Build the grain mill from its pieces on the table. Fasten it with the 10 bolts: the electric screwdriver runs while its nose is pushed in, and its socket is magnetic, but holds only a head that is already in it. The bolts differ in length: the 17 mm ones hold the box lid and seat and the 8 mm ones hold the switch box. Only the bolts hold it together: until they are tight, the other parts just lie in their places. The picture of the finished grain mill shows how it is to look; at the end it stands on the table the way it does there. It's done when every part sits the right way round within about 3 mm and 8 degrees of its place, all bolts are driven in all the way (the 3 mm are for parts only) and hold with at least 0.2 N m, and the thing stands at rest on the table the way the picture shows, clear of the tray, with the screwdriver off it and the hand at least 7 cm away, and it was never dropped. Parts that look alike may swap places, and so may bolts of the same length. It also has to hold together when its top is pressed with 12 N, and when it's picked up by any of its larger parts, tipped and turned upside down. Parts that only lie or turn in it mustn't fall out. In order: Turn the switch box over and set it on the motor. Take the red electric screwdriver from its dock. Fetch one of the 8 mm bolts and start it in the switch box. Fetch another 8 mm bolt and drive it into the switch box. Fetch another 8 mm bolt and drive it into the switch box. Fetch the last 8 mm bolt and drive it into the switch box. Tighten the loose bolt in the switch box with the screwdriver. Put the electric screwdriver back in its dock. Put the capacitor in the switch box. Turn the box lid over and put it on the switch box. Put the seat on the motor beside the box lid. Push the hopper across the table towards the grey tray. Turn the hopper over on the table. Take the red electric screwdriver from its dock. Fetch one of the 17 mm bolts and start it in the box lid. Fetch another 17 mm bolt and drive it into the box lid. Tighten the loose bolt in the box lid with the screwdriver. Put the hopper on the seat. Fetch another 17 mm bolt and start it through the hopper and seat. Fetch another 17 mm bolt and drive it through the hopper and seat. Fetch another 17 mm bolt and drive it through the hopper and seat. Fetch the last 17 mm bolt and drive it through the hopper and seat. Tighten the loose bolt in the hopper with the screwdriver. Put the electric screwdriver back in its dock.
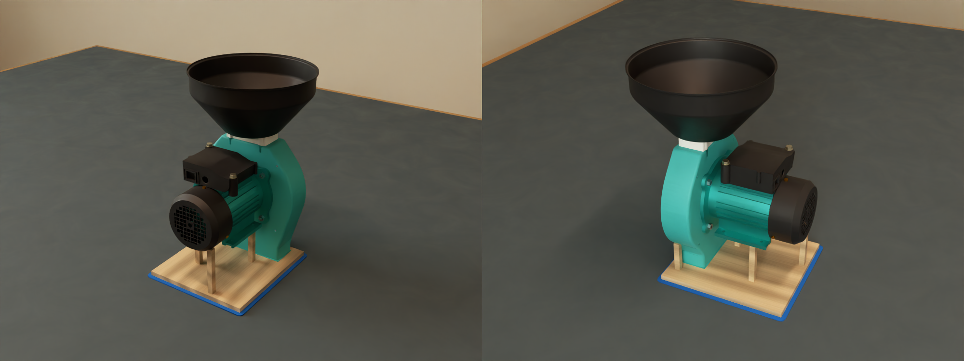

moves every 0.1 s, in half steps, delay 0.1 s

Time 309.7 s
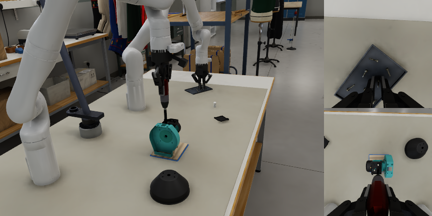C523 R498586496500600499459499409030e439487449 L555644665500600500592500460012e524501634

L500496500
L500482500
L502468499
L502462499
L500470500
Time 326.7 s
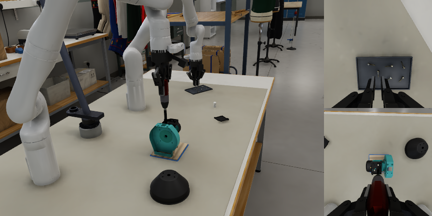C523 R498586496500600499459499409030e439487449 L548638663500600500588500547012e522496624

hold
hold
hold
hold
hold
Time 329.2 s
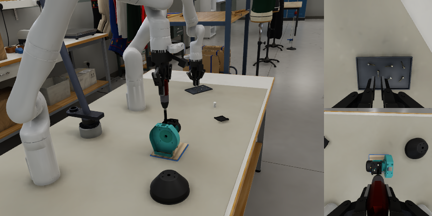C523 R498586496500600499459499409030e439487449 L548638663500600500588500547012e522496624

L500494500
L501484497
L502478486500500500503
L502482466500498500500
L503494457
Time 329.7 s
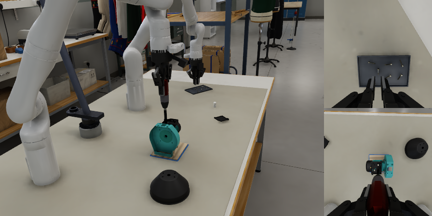C523 R498586496500600499459499409030e439487449 L548635662500600500588500547012e520494622

L506508464
L503520477
L501524488
L501516497
L500508500
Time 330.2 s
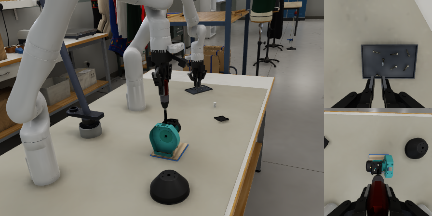C523 R498586496500600499459499409030e439487449 L549637655500600500588500547015e521494618

hold
hold
hold
hold
hold
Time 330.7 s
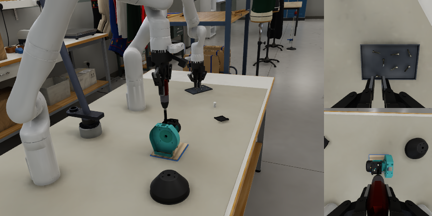C523 R498586496500600499459499409030e439487449 L549638655500600500588500548015e522495618

hold
hold
hold
hold
hold
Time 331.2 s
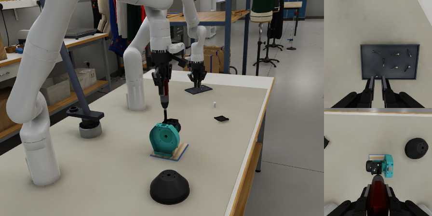C523 R498586496500600499459499409030e439487449 L549638654500600500588500548015e522495618

hold
hold
hold
hold
hold
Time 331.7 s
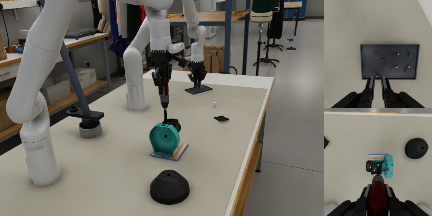C523 R498586496500600499459499409030e439487449 L549638654500600500588500547015e522495618

hold
hold
hold
hold
hold
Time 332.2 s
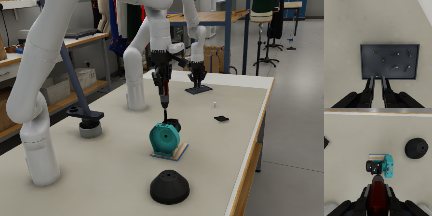C523 R498586496500600499459499409030e439487449 L549638654500600500588500547015e522495618

hold
hold
hold
hold
hold
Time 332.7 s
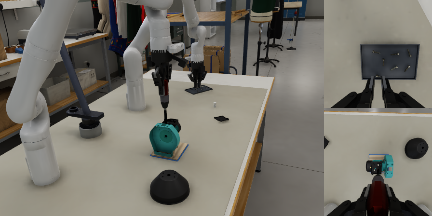C523 R498586496500600499459499409030e439487449 L549638654500600500588500547015e522495618

hold
hold
hold
hold
hold
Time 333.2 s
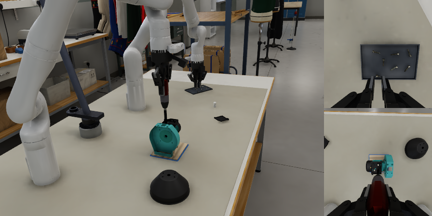C523 R498586496500600499459499409030e439487449 L549638654500600500588500547015e522495618

hold
hold
hold
hold
hold
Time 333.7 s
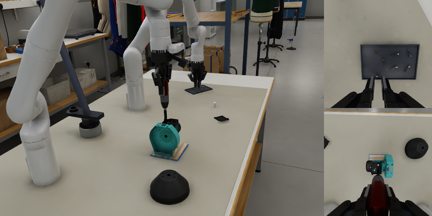C523 R498586496500600499459499409030e439487449 L549638654500600500588500547015e522495618

hold
L500496500
L500484500500504500500
L500476500500514500500
L497480503500532500500
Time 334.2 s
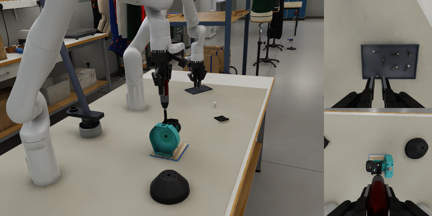C523 R498586496500600499459499409030e439487449 L549637654500600499588500547015e521494618

L493486503500548500503
L493490503500556500500
L495492502500560500500
L495492504500560500495
L494492505500558500500
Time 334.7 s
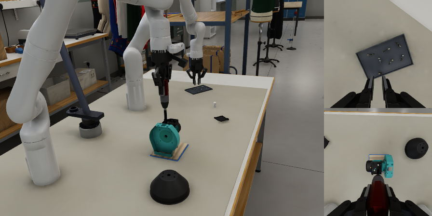C523 R498586496500600499459499409030e439487449 L547633655500600500600500506018e515491621

L494492505500558500500
L494494505500558500507
L495494504500556500500
L495496502500548500500
L496496502500536500500
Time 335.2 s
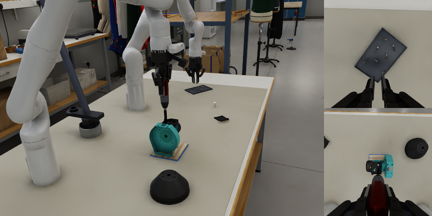C523 R498586496500600499459499409030e439487449 L544631657500600500589500454014e510489626

L496496502500522500500
hold
L499500503500502500500
hold
L500500500
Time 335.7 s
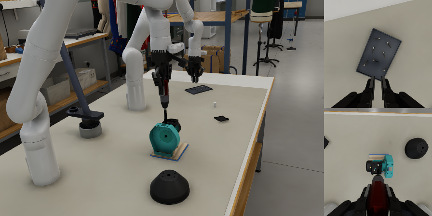C523 R498586496500600499459499409030e439487449 L544630657500600500579500438014e508488628

hold
hold
hold
hold
hold
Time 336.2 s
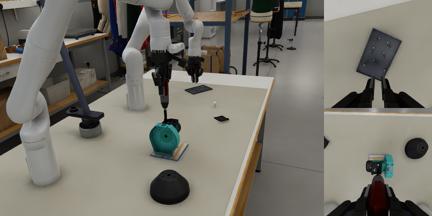C523 R498586496500600499459499409030e439487449 L544630657500600500579500438014e508488628

hold
hold
hold
hold
hold
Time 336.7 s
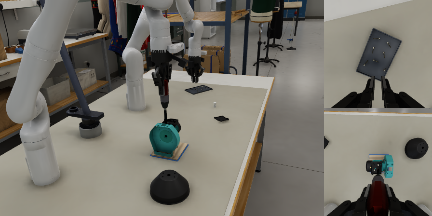C523 R498586496500600499459499409030e439487449 L544630657500600500579500438014e508488628

hold
hold
hold
hold
hold
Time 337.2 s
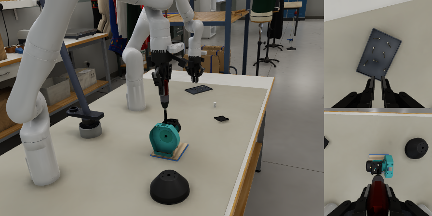C523 R498586496500600499459499409030e439487449 L544630657500600500579500438014e508488628

hold
hold
hold
hold
hold
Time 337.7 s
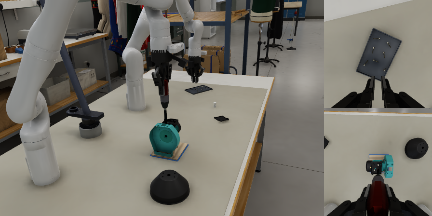C523 R498586496500600499459499409030e439487449 L544630657500600500579500438014e508488628

hold
hold
hold
hold
hold
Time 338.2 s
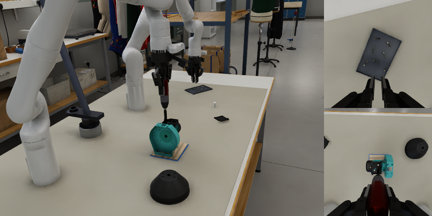C523 R498586496500600499459499409030e439487449 L544630657500600500579500438014e508488628

hold
hold
hold
hold
hold
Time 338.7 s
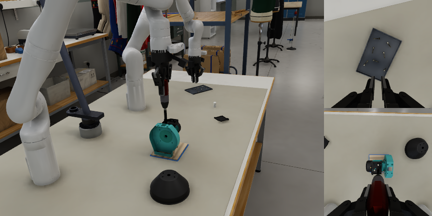C523 R498586496500600499459499409030e439487449 L544630657500600500579500438014e508488628

hold
L500498500
L500486500500496500500
L502478499500488500500
L505486498500470500500
